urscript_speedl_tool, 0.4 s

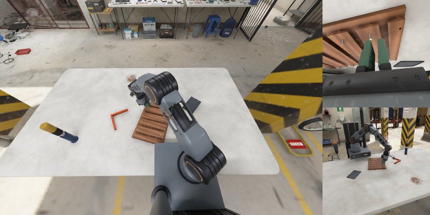R -106 673 470, 31 95 -7, 29 -2 96, 10. Base. Camera 733, 0 83 55, 100 0 0

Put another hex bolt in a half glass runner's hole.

speedl(in_tool([-0.186, 0.101, 0.020, -0.07, 0.62, 0.27]), a=5)
rq_move(228)
set_base([0.000, 0.000, 0.000])
